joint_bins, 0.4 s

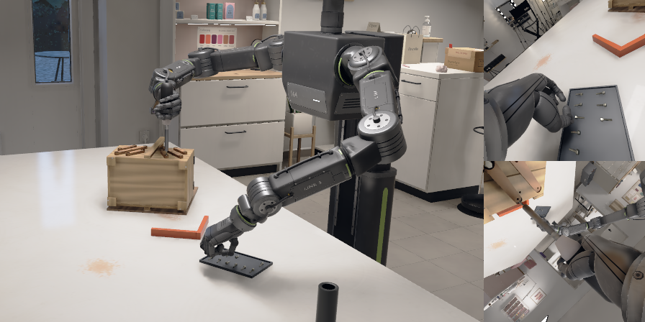R joints 69 61 -80 106 -31 30 9, 540 -103 295, 78 60 -15, -62 75 -22, 0, tips 14 41 101, 19 46 104, 4 30 99, -11 39 103, -23 38 90. L joints 51 56 -80 79 98 -29 -17, 534 275 24, -11 -20 -97, -88 47 0, 3, tips 15 -28 90, 15 -51 91, 6 -37 62, -9 -34 55, -18 -33 50. Torso joints 747. Base. Camera 1152 1484 622, -47 -84 -26, -88 48 4

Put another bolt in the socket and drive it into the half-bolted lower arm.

127 128 128 128 128 127 127 0 128 128 128 128 128 128 128 128 128 128 128 128 127 128 128 128 128 128 128 128 128 128 12 128 128 128 128 128 128 128 128 128 128 128 128 128 128 128 128 128 128 128
